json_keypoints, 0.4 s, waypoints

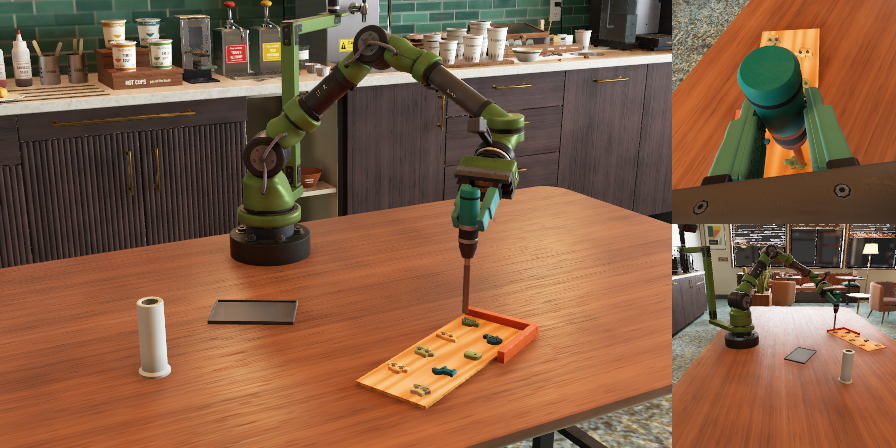R 458 -252 191, -14 -83 -54, -99 17 0, 32. Camera 664 -1599 605, -29 91 -30, 95 31 0
{"arm": {"points": [474.5, -152.8, 255.7, 483.7, -256.8, 191.0, 432.0, -248.1, 190.9]}}

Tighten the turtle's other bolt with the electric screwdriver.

{"arm": {"points": [475.6, -152.5, 247.2, 468.8, -253.9, 182.6, 449.1, -250.6, 182.6]}}
